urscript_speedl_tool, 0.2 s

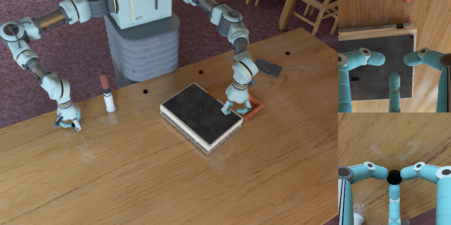R -422 989 734, 0 100 0, -68 0 74, 22, tips 0 -19 133, 16 9 132, -16 9 132. L 286 892 752, 0 100 0, 92 0 -39, 34, tips 0 25 132, 22 -13 132, -22 -12 133. Base. Camera 1002, 1 77 64, 100 -1 0

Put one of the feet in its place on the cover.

speedl(in_tool([-0.001, 0.004, -0.081, 0.00, 0.00, 0.00]), a=5) # right
rq_move(219) # right
set_thumb([0.000, 0.000, 0.000]) # right
set_index([0.000, 0.000, 0.000]) # right
set_middle([0.000, 0.000, 0.000]) # right
speedl(in_tool([0.000, 0.000, 0.000, 0.00, 0.00, 0.00]), a=5) # left
rq_move(194) # left
set_thumb([0.000, 0.000, 0.000]) # left
set_index([0.000, 0.000, 0.000]) # left
set_middle([0.000, 0.000, 0.000]) # left
set_base([0.000, 0.000, 0.00])
